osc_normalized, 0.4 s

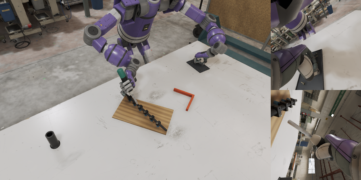R 532 -509 927, 17 -96 -22, 93 8 37, 0, tips 35 64 103, 20 37 69, 6 36 68, -9 34 62. L 426 224 757, -2 -1 -100, 94 33 -2, 0, tips 18 -40 105, 19 -54 106, 6 -44 66, -10 -41 59. Base. Camera 1149 -800 1596, -61 39 -69, 53 85 1

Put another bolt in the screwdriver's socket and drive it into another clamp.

[0.000, 0.000, 0.000, 0.000, 0.000, 0.000, 1.00, 0.000, 0.000, 0.000, 0.000, 0.000, 0.000, -0.007, 0.000, 0.006, 0.000, 0.000, 0.000, 0.059, 0.016, -0.005, 0.000, 0.000, 0.000, 1.00, 0.000, 0.000, 0.000, 0.000, 0.000, 0.000, 0.000, -0.002, 0.002, 0.000, 0.000, 0.000, 0.000, 0.000, 0.000]
